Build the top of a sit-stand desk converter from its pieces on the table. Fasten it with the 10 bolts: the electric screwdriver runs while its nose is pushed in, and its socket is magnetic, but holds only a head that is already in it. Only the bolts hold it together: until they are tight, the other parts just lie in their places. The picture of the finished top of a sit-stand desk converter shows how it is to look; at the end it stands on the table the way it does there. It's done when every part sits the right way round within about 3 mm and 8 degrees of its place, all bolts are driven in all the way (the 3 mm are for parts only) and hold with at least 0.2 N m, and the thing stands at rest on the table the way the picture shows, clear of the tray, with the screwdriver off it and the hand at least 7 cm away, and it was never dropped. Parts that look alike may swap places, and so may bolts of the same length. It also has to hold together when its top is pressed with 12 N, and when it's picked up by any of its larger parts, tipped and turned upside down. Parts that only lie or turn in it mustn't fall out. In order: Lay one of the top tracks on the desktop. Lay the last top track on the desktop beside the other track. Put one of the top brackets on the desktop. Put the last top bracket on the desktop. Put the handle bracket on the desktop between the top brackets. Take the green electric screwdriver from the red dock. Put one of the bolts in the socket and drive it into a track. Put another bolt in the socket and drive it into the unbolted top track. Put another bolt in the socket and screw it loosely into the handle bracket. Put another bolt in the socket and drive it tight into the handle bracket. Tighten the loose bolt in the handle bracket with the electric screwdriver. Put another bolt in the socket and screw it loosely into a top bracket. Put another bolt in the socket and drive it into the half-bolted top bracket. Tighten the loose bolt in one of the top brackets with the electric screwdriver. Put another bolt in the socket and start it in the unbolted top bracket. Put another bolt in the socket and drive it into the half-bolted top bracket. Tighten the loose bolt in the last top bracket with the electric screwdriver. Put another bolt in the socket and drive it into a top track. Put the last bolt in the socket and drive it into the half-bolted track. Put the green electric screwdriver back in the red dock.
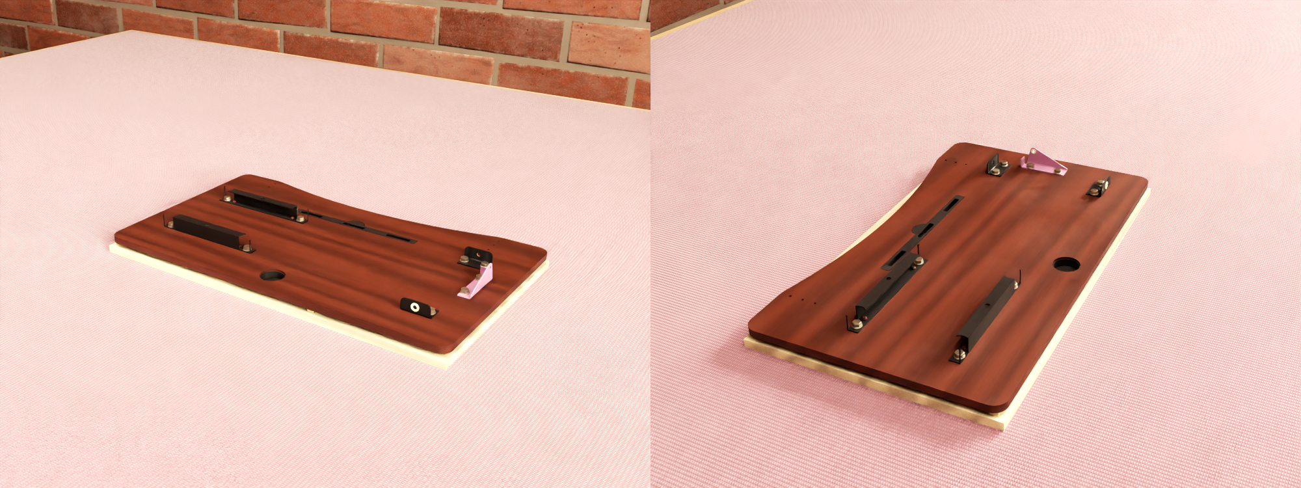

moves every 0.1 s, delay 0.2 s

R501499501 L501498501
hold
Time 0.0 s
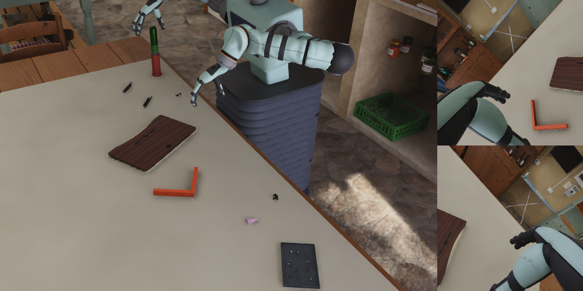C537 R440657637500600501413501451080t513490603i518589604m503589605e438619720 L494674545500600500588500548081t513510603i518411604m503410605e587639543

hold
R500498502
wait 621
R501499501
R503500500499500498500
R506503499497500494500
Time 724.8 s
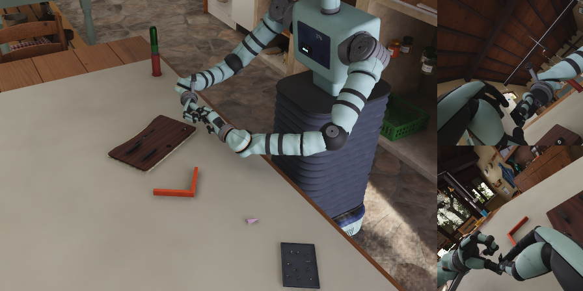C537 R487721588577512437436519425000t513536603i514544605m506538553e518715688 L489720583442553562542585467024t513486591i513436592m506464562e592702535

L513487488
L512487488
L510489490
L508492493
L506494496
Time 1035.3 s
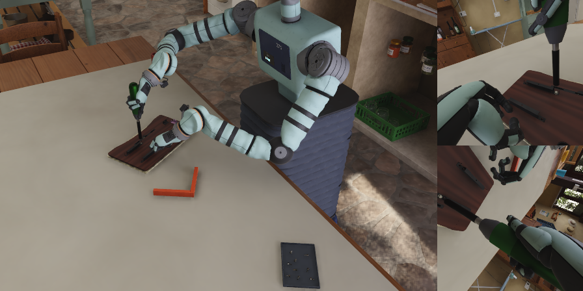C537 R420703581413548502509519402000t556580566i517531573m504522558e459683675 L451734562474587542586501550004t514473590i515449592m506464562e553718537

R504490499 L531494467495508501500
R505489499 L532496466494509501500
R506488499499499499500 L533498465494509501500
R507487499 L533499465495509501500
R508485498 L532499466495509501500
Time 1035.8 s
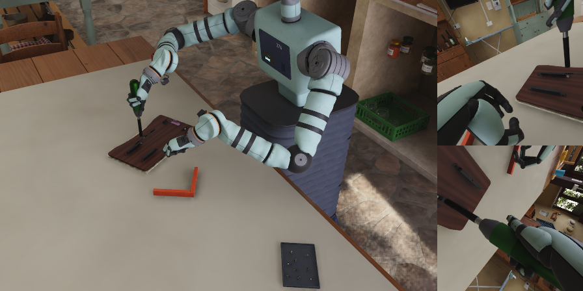C537 R421699581413548502509519402000t556580566i517531573m504522558e458681675 L466730546478591536592507538004t514473590i515449592m506464562e566716524

R510484497 L531498465494509500500
R512483497500499500500 L531498465494509500500
R514483497 L531499466495509500500
R515483497500499499500 L532499466495509500500
R516482496500499499500 L532498466495509500500
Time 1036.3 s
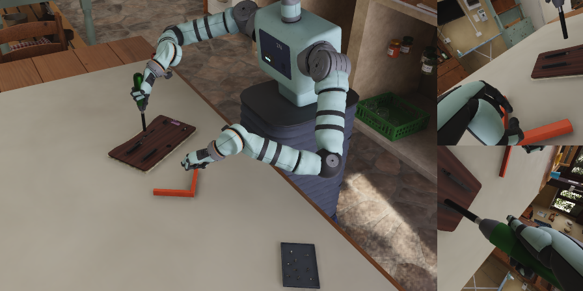C537 R426692579413549500510518402000t556580566i517531573m504522558e457678673 L484730527482594530597512521004t514473590i515449592m506464562e586709511

R518482496500498499500 L532498466495509500500e526484492
R518483496 L532498466495509500500
R517483495500499500500 L532498466495509499500
R516484495 L532499467495509499500
R516485496500499500500 L532499467495509499500e515491498
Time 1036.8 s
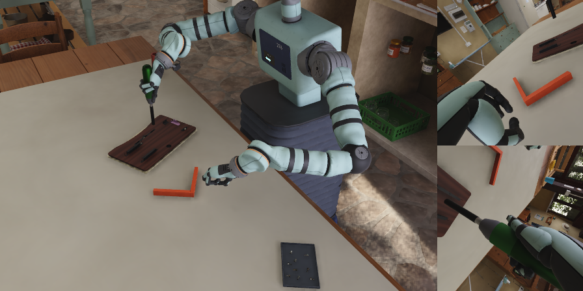C537 R435684577413549497513518403000t556580566i517531573m504522558e456674669 L501730507485596523599514503004t514473590i515449592m506464562e603699505

R515486496 L532498467495509499500
R514488497499499499500 L532498467495509499500
R512488497 L531498466495510498500
R510490498 L531498466495510498500
R508491499500499500500 L531498467495509499500
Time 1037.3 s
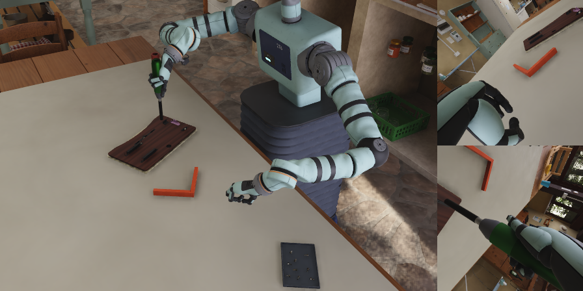C537 R443677573413549496515518403000t556580566i517531573m504522558e456671664 L519730488489598516598513484004t514473590i515449592m506464562e613692504

R507492499 L532499466495509498500
R506494500 L532501466495509497500
R505495500500500499500 L531502466495509497500
L530503467495510497500
R502496501 L529505469496509497500
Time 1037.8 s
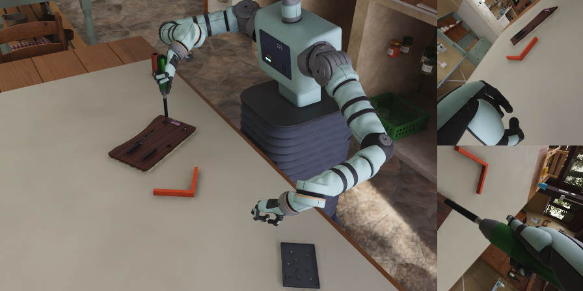C537 R447673572413549494516518403000t556580566i517531573m504522558e456669661 L537731468494599509594509466004t514473590i515449592m506464562e614688502

L527506471496508498500
L522508478496506498500
L515510485497505497500
L508510493498503498500
R501498502 L504508499
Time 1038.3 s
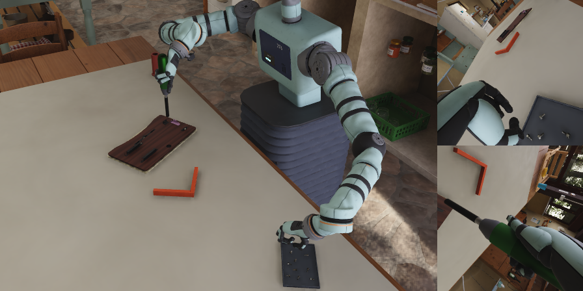C537 R448672571413549495516518403000t556580566i517531573m504522558e456668660 L552735451497600503587504451004t514473590i515449592m506464562e606685499

L502504501
hold
hold
hold
hold
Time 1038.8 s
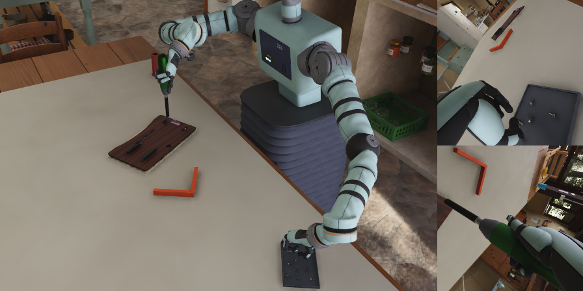C537 R448672572413549495516518403000t556580566i517531573m504522558e456668660 L554739448498600501586502449004t514473590i515449592m506464562e603686499

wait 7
L501500503
L502503504
L503507505499499500500
L504510505499498500500
L504511505499498500500
